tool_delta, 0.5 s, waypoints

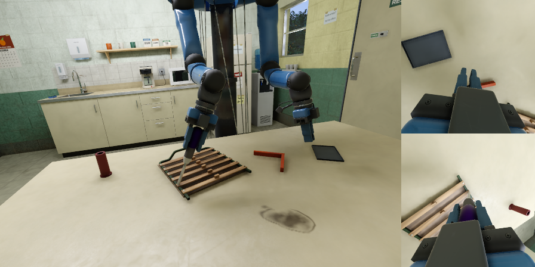R -48 250 589, -39 91 -17, -90 -41 -15, 37. L 402 299 695, 18 96 -19, -72 0 -69, 11. Base. Camera 412, -3 33 94, 100 8 0

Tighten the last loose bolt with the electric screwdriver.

R501498492499501500490 L500500500500500500500 B500500500
